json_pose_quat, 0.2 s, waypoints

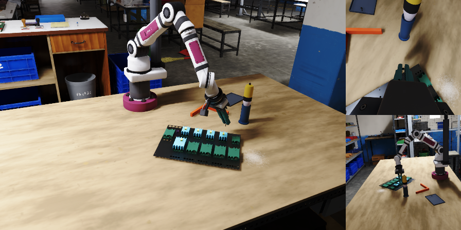R 388 249 56, -10 52 -85, 94 32 9, 6. Camera 1222 -380 621, -80 37 -47, 41 91 2
{"arm": {"position": [0.388, 0.249, 0.056], "rotation": [0.195, -0.553, -0.788, -0.191], "gripper": 0.006}}

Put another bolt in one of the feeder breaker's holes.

{"arm": {"position": [0.445, 0.251, 0.049], "rotation": [0.184, -0.576, -0.733, -0.313], "gripper": 0.000}}
